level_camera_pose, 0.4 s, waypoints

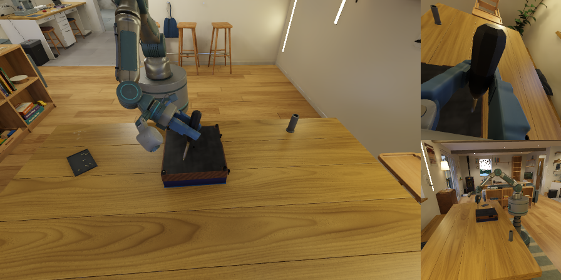R -41 438 518, 84 52 -14, -11 -8 -99, 31. Base. Camera 1467, 1 67 75, 100 -2 0
R490609379584552486489492401031 B500500500

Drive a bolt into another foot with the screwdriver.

R507607372587538469468497405000
